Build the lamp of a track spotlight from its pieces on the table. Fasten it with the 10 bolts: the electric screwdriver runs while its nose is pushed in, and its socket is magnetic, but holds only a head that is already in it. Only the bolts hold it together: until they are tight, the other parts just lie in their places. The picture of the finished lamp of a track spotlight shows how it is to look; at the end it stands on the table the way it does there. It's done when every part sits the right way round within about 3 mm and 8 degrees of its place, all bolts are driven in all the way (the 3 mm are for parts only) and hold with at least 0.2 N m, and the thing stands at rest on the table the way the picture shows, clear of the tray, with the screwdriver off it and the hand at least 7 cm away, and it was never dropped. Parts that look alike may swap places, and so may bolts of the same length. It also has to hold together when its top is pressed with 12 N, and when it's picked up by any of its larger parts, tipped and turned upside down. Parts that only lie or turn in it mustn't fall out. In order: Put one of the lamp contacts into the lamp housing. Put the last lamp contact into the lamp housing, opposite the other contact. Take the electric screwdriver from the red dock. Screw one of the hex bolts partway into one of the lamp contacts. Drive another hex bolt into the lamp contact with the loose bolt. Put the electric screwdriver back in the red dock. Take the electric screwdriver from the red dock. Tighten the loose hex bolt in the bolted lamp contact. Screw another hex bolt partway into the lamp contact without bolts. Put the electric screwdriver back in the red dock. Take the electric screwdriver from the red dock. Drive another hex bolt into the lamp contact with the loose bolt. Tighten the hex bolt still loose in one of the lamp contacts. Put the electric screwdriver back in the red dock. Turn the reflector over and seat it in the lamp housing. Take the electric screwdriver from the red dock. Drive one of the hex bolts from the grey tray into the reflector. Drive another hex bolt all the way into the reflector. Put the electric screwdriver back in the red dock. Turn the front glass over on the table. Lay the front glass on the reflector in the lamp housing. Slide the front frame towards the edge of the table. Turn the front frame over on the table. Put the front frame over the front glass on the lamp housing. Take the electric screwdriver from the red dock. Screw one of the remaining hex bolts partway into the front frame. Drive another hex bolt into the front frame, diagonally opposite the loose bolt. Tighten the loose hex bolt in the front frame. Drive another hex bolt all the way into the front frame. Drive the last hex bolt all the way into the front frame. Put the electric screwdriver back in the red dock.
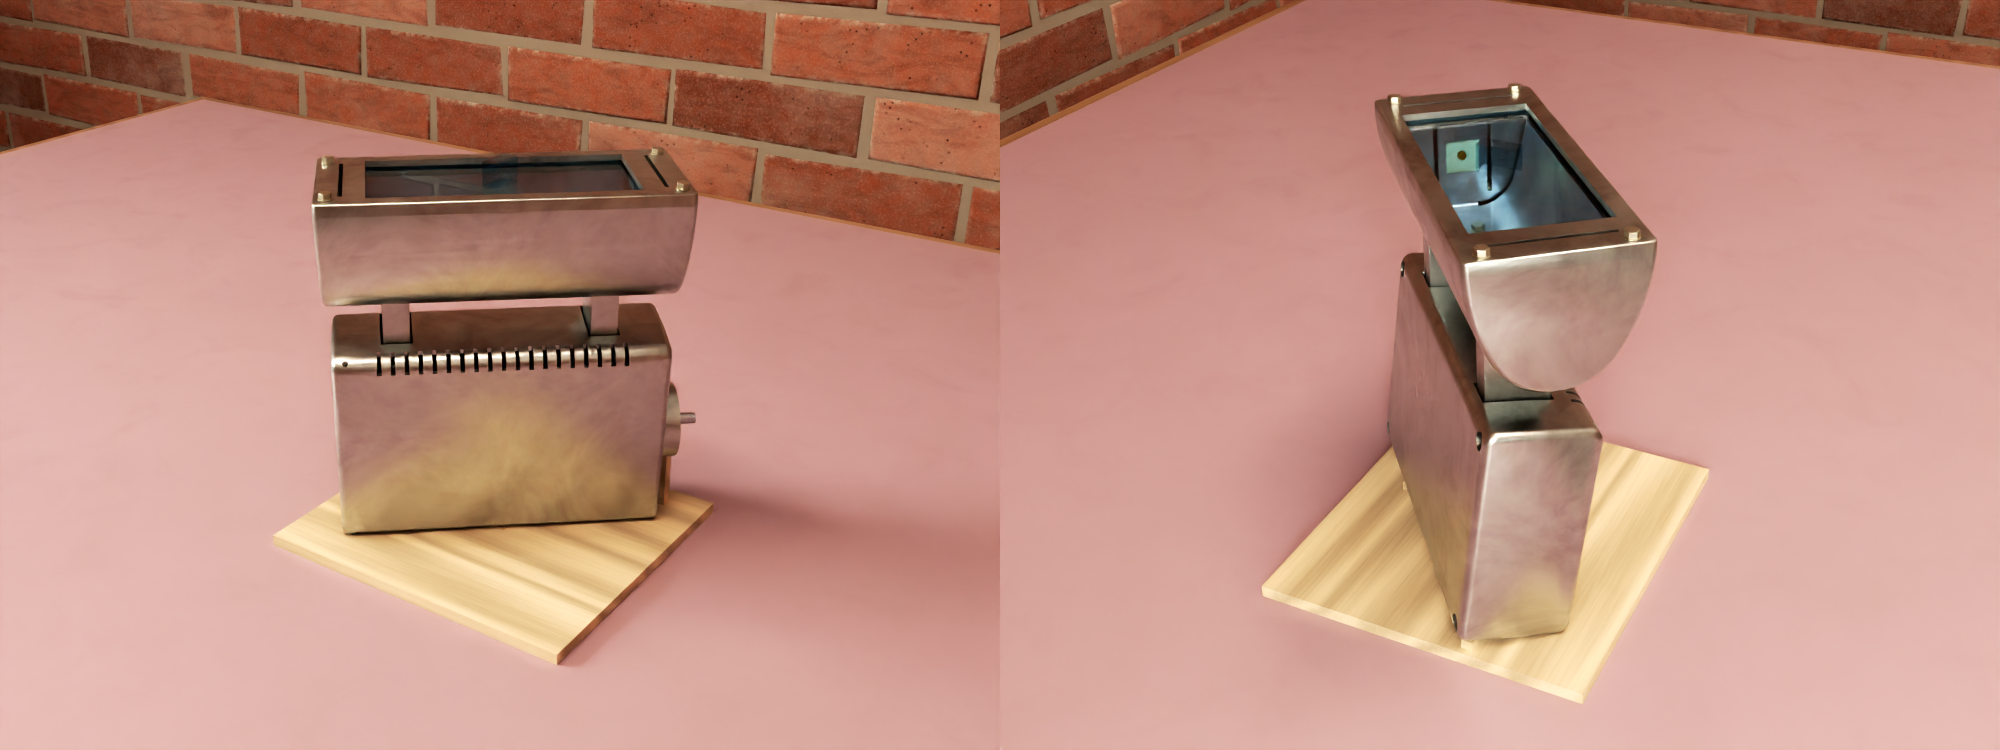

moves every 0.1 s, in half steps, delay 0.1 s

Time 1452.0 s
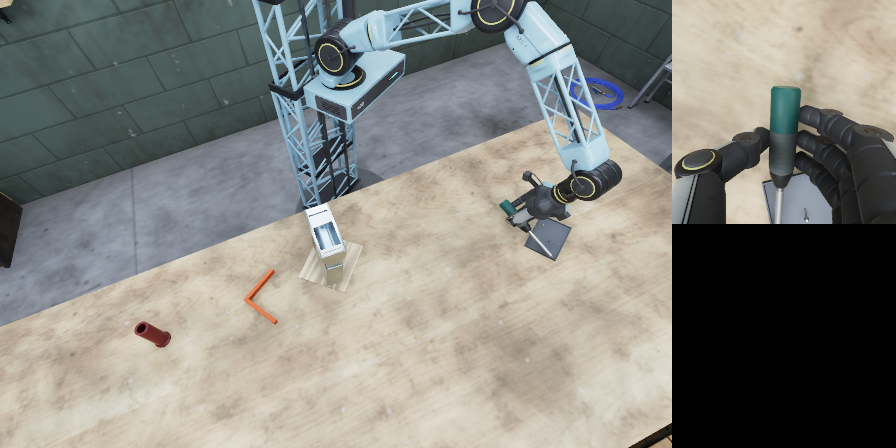C555 R624722405478593531581500558026t500474675i530523678m500523678r470522678e588590461

R503504494499500499500i500487496
R502504496
R502504496497500497500
R503506494
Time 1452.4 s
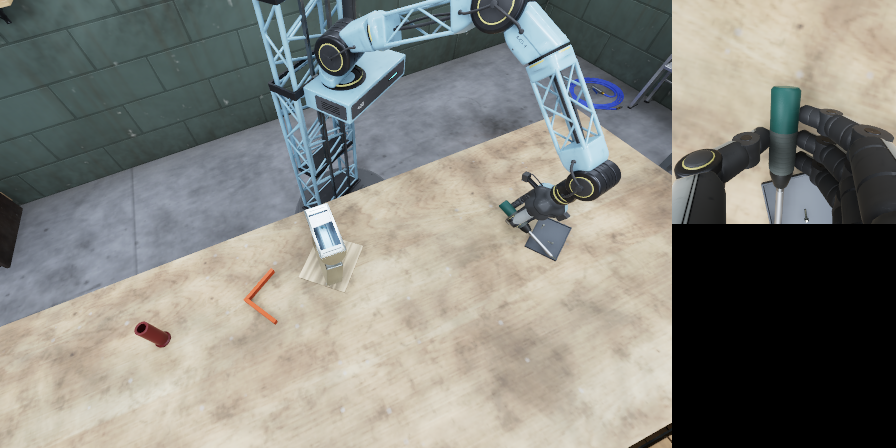C555 R624723405479593530581500558026t500474675i530523678m500523678r470522678e588589461

R503504494496500498500
R502506496
R503504497497502497500
R502506496497502497500
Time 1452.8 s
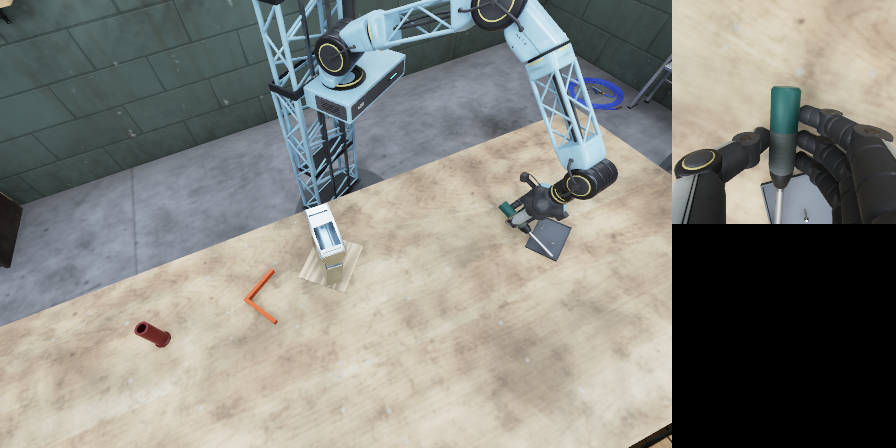C555 R624724405480594528581500558026t500474675i530523678m500523678r470522678e588588462

R502506496496500498500
hold
R500502497499500499500
R497500500499500499500i500487495
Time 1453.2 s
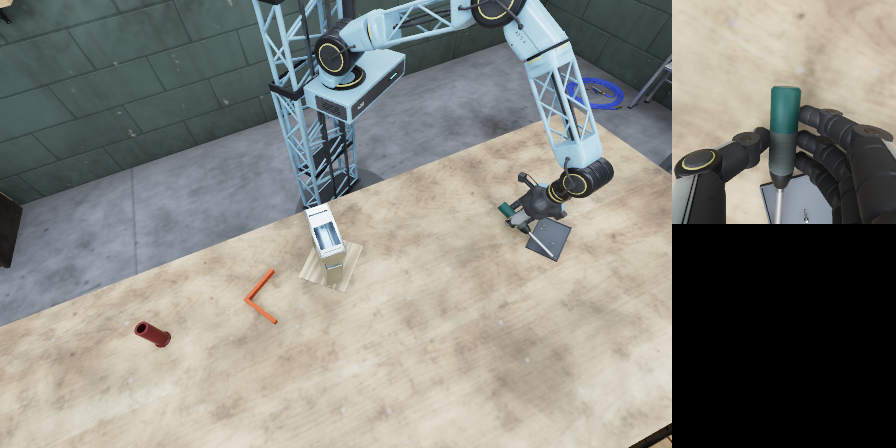C555 R624725405482595526581500558026t500474675i530523678m500523678r470522678e588587463

R496496501
R497494503e502494511
R496492504
R496490507
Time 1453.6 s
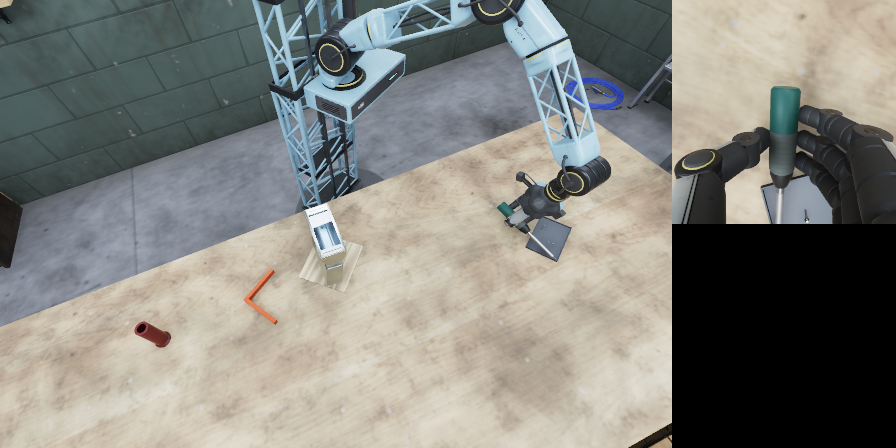C555 R623725405482595525581500558026t500474675i530523678m500523678r470523678e588585465

R497490508
R497490508t500523491
R497490508
R496490507
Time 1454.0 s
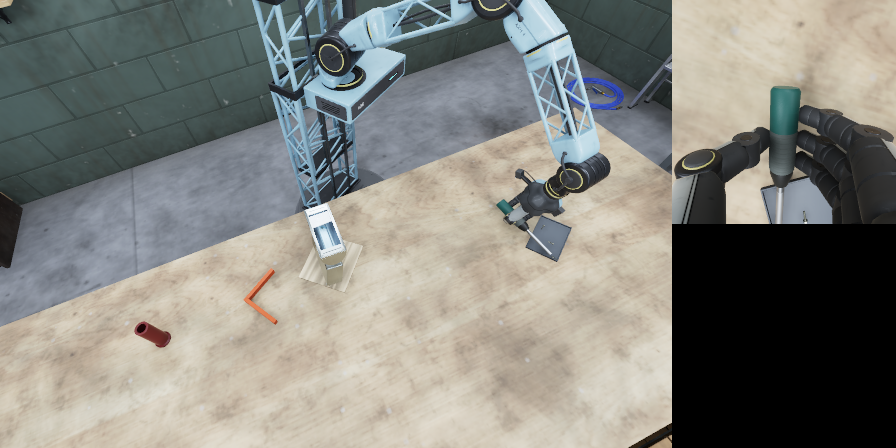C555 R622723407482595525581500558026t500474675i530523678m500523678r470523678e587583466

R497490506501500501500
R498488507
R498488507501500501500
R498488507503500503500
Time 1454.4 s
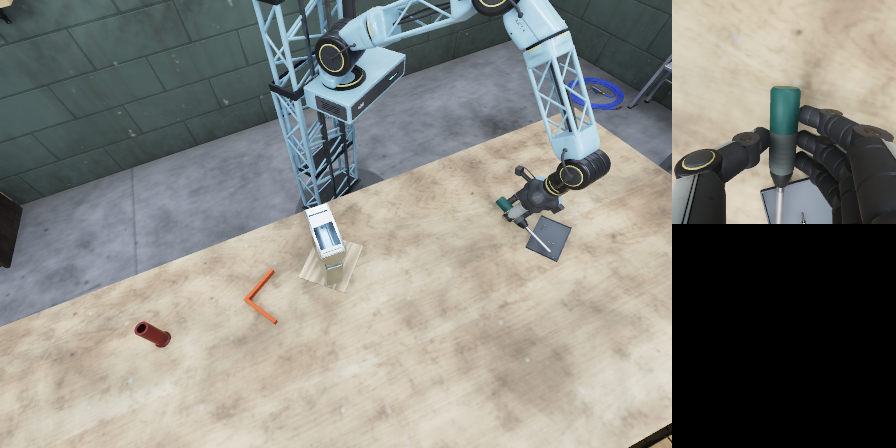C555 R622721409481595526581500558026t500474675i530523678m500523678r470523678e587582467

R498490507
R498492507503500500500
R498490507503500500500
R498490507
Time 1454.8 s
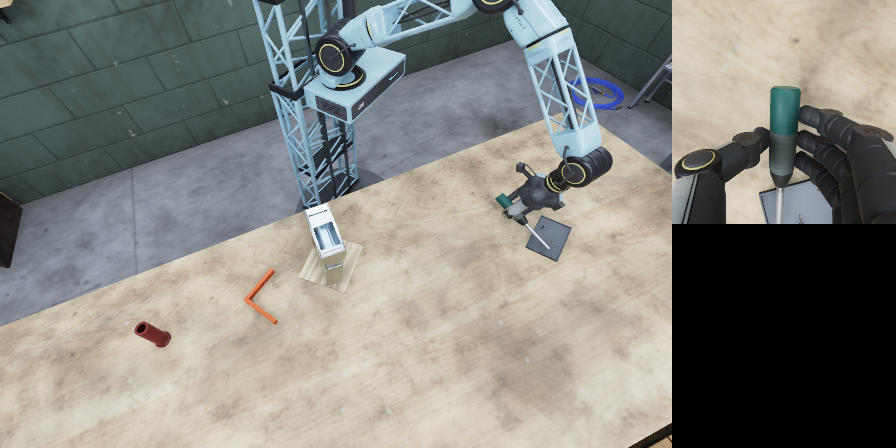C555 R621719410480594528581500558026t500474675i530523678m500523678r470523678e587581467

R497492508501500501500
R495492510503500503500
R495492510
R497494508
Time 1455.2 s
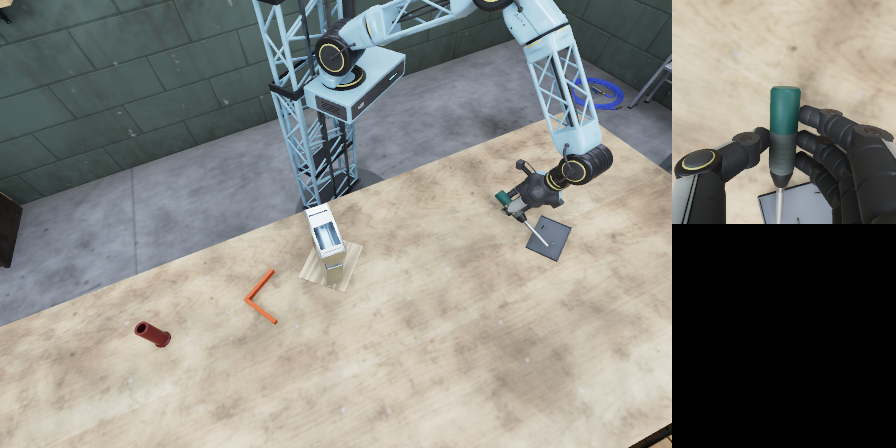C555 R621718412479593529581500558026t500474675i530523678m500523678r470523678e587580468

R496494507
hold
hold
hold
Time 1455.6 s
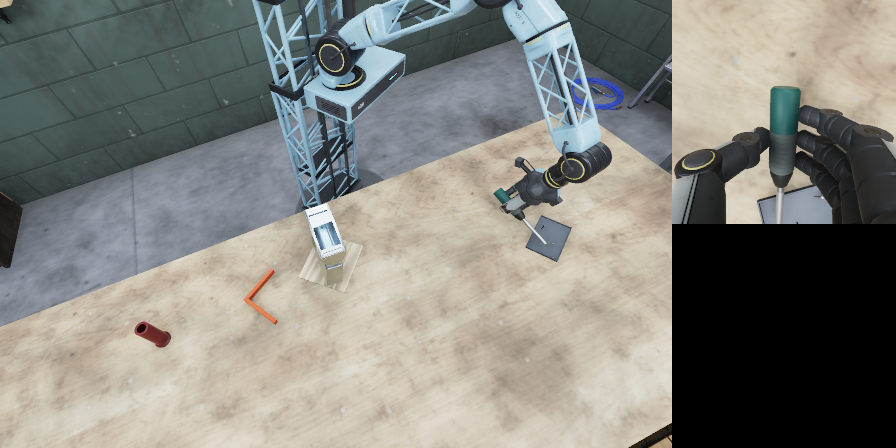C555 R620717413479593529581500558026t500474675i530523678m500523678r470523678e586579468

hold
R500498500
hold
hold
hold
hold
hold
hold
hold
hold
hold
hold
hold
hold
hold
hold
hold
hold
hold
hold
hold
Rm500487495
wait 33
R503500497500502500500
R506500495499506499500
R512504489499508499500
R515504486499510499500
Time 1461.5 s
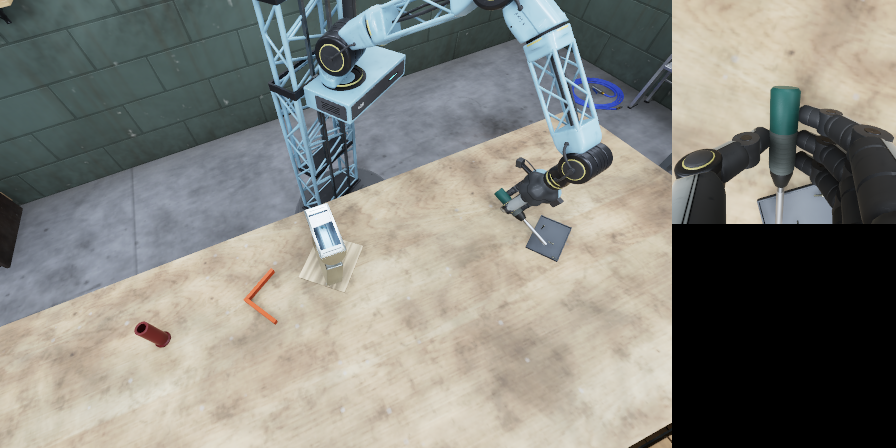C555 R621717413480593530583500556026t500474675i530523678m500523678r470523678e587580467

R516506485499512499500
R518506484497514497500
R516506482497514497500
R516504482497512497500
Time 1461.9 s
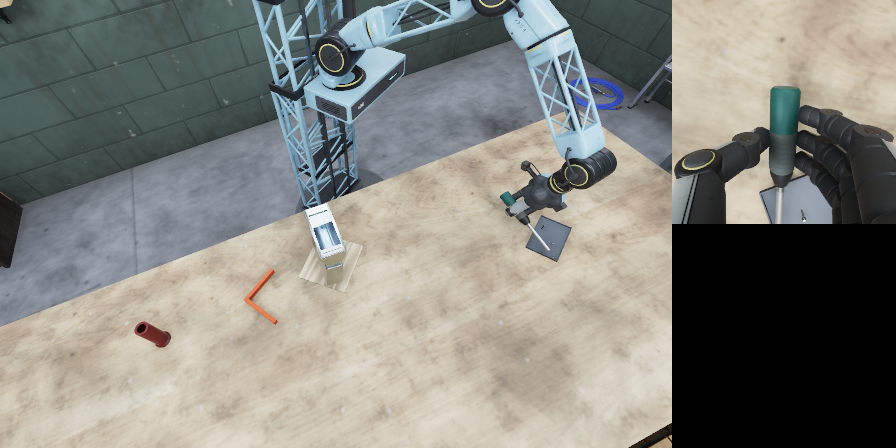C555 R625719409484594530588500548026t500474675i530523678m500523678r470523678e587583465

R515506486497510500500e507516499
R510510490497506500500
R510510496499504499500
R507506499
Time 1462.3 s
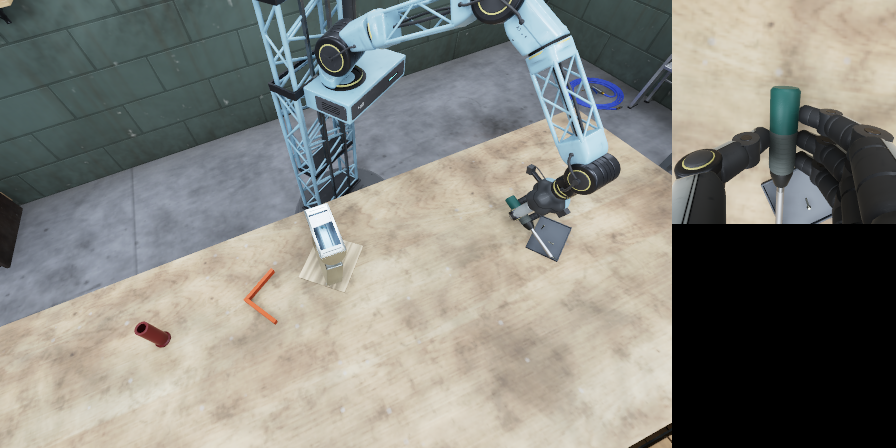C555 R628721406486594530591500542026t500474675i530523678m500523678r470523678e588587464

R510504507499504499500
R515502513500508500500
R518502513500508500500
R517504512500508500500
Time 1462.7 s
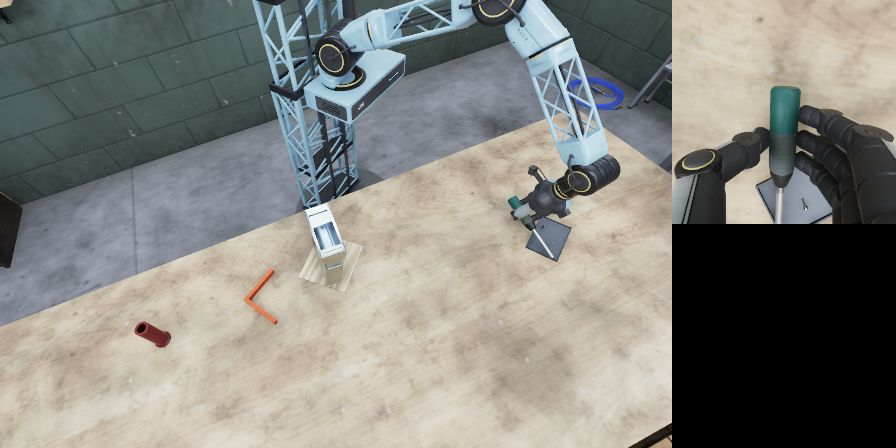C555 R630722408488594530592500538026t500474675i530523678m500523678r470523678e589587465

R519504512500510500500m500488496
R519502512500510500500
R518500511500510500500
R515498508501508499500
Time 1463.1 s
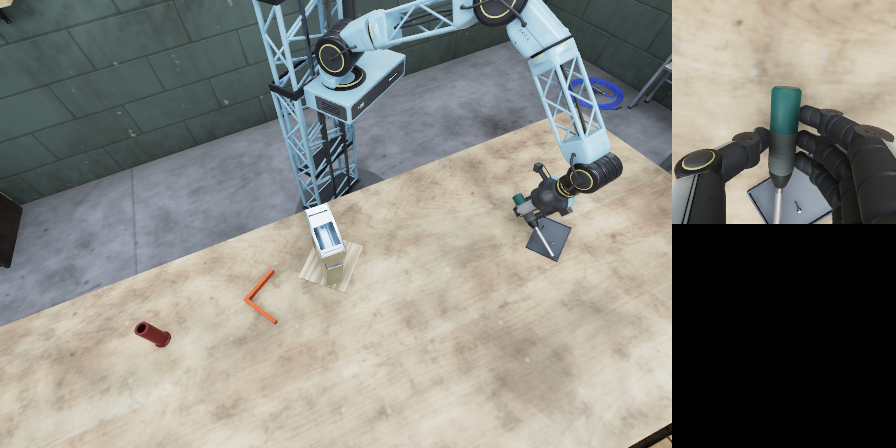C555 R634723411490595531595500531026t500474675i530523678m500523678r470522678e590588466

hold
R501496501
R500492503
R498488507
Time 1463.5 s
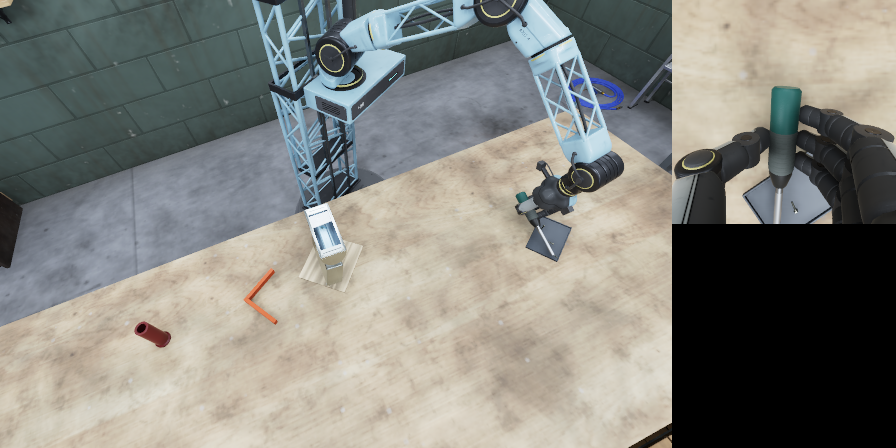C555 R636723412491595531596500528026t500474675i530523678m500523678r470522678e590588466

R502488514500502500500
R511488520500508500500e506490519
R522490526500514500500
R529494528500516500500
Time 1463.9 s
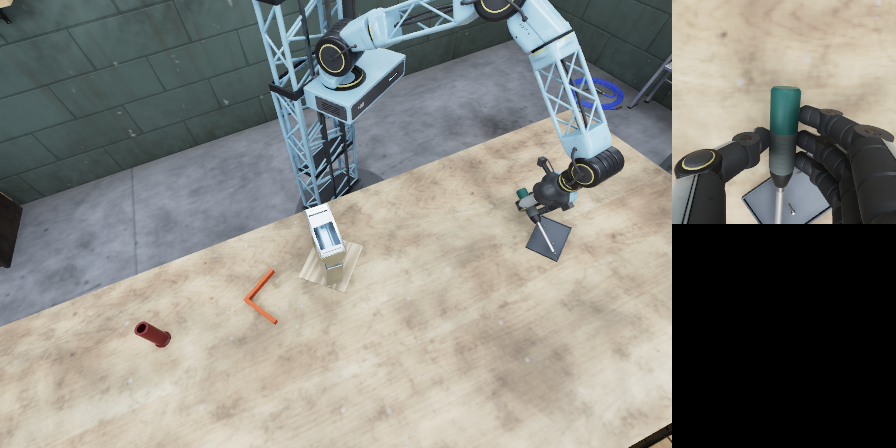C555 R638721415492594532597500524026t500474675i530523678m500523678r470523678e591585470

R525498524500514500500
R516498515500510500500
R508498506
hold
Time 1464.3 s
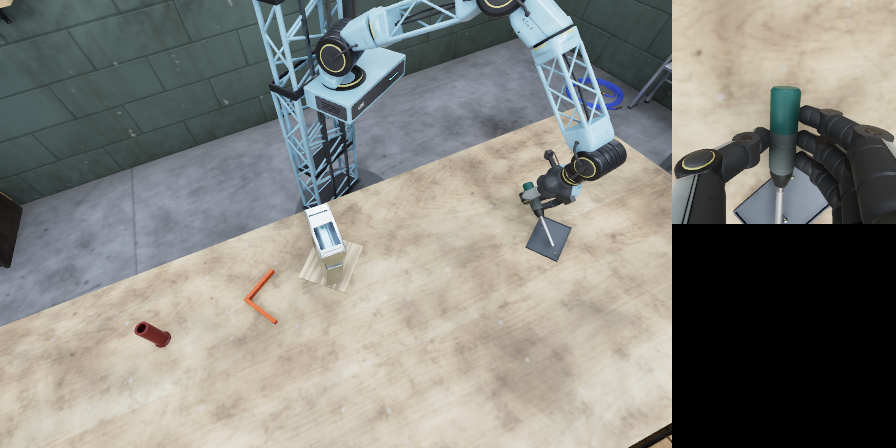C555 R642721420495594533599500515026t500474675i530523678m500523678r470523678e592585471

hold
R500498500
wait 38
R497498500
R489498497500494500500
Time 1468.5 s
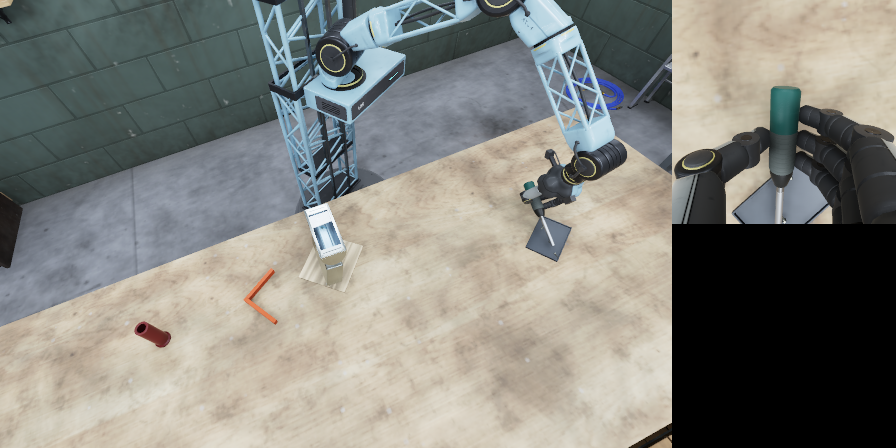C555 R642721420495594533599500515026t500474675i530523678m500523678r470523678e592585471

R479498492500484500500
R464500485500472500500
R450500476501464501500
R446500471501462501500e493502487
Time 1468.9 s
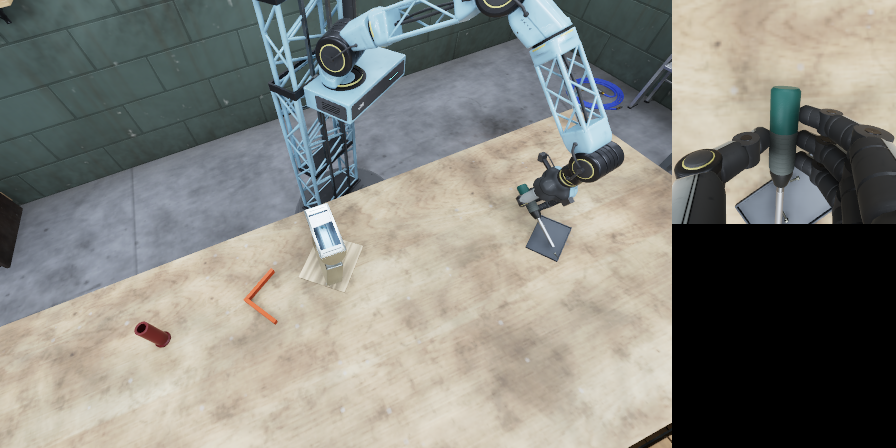C555 R635721416489594532594500534026t500474675i530523678m500523678r470523678e590585469

R452502469500462500500
R470506476500474500500
R488506481501486501500i500488496
R505506490500500503500
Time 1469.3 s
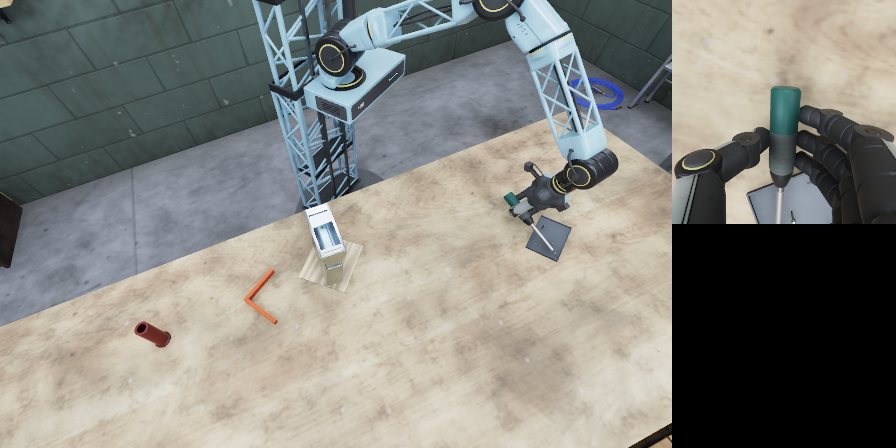C555 R628722411483594530586499552026t500474675i530523678m500523678r470523678e589586466

R520502498499512501500
R534498507499524499500
R545498510500536500500
R552498512500542500500
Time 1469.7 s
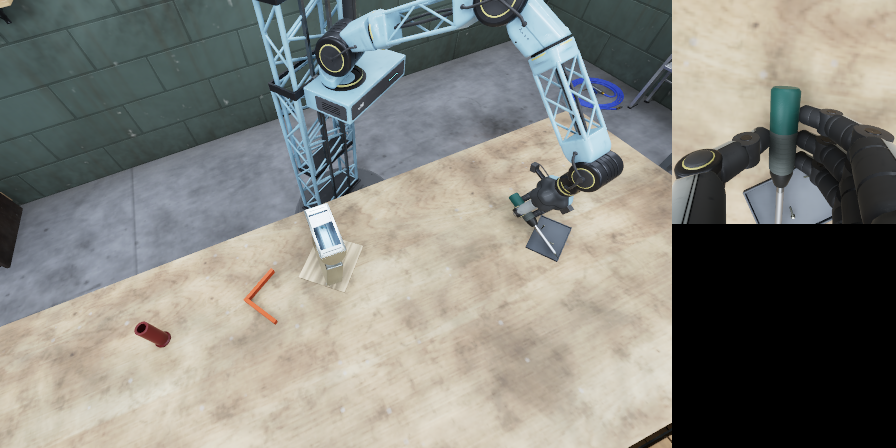C555 R635723412488594532593500537026t500474675i530523678m500523678r470523678e590589466

R552498509500542500500
R541498506500532500500e508512506
R528498501499522499500
R514500500500512497500
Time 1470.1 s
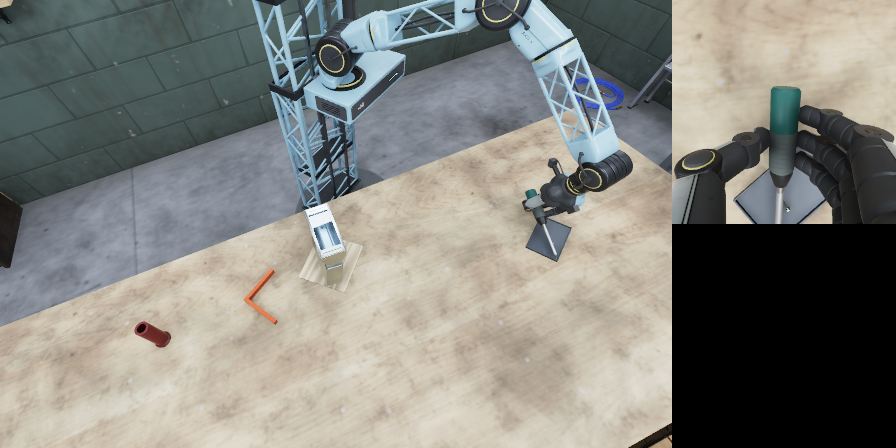C555 R644723413495594533599501513026t500474675i530523678m500523678r470523678e592591467

hold
R499498499
R501498501500500500500
hold
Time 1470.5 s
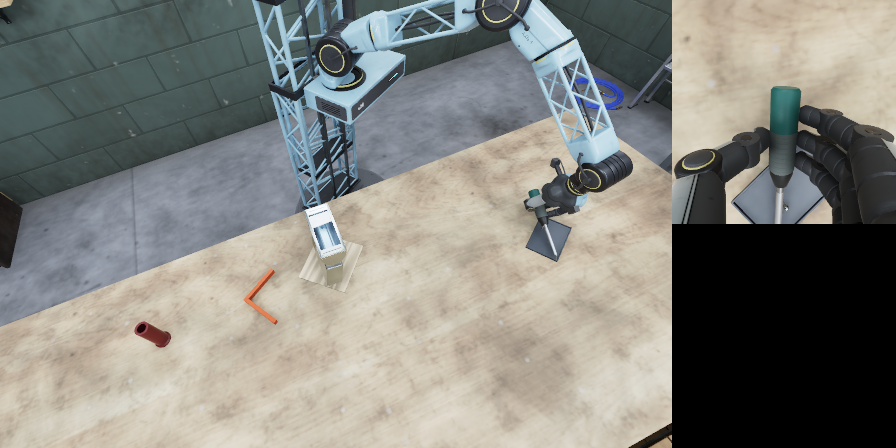C555 R645723413497594534599500511026t500474675i530523678m500523678r470523678e592591467

hold
hold
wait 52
R507496499500506500500
R521496499503518500500
